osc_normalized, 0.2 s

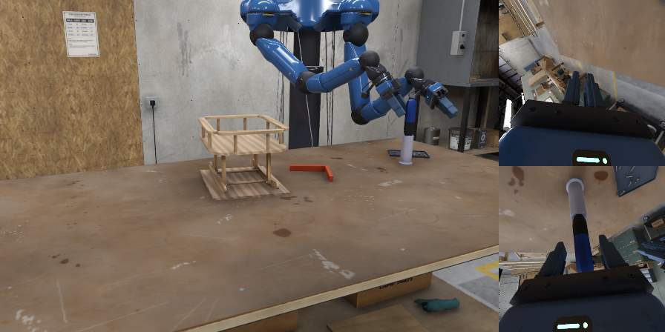R 574 334 191, 28 55 -79, -89 45 0, 62. L 472 542 175, 63 52 -58, -73 13 -67, 14. Base. Camera 2155 -62 406, -96 -10 -26, -10 99 0

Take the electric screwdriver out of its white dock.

[0.036, 0.067, -0.109, 0.000, 0.000, 0.000, -0.33, 0.000, 0.000, 0.000, 0.000, 0.000, 0.000, 0.71, 0.000, 0.000, 0.000]
